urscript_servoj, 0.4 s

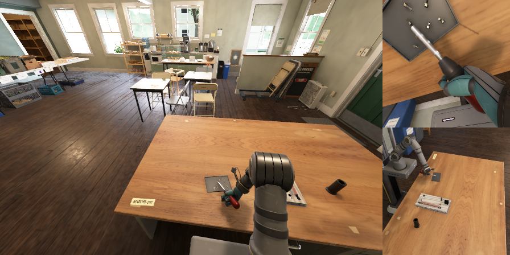R joints -3 38 -16 114 35 73 38, 329 62 64, -41 89 -20, -20 -31 -93, 0, tips 30 55 86, 17 30 60, 5 29 60. Torso joints 507. Base. Camera 26 170 734, 80 11 -59, 13 -99 0
servoj([-0.0479, 0.6582, -0.2877, 1.9900, 0.6169, 1.2769, 0.6562])
rq_move(255)
set_thumb([0.030, 0.055, 0.086])
set_index([0.017, 0.030, 0.060])
set_middle([0.005, 0.029, 0.060])
set_torso([0.507])
set_base([0.000, 0.000, 0.0000])

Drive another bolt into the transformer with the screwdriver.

servoj([-0.0470, 0.7029, -0.2745, 1.9664, 0.6337, 1.2528, 0.6504])
set_thumb([0.028, 0.062, 0.081])
set_index([0.018, 0.037, 0.043])
set_middle([0.005, 0.039, 0.046])
